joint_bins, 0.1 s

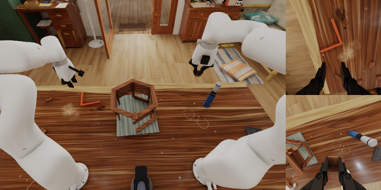R joints 35 -11 -31 114 -6 76 21, 491 -327 308, -1 -1 -100, -27 -96 1, 21. L joints 33 8 -44 115 6 59 -116, 542 411 196, -1 0 -100, -98 20 1, 36. Camera -83 -3 804, 64 -2 -77, -4 -100 0

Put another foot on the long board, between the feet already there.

131 132 135 125 130 128 149 1 118 139 127 122 138 127 125 103
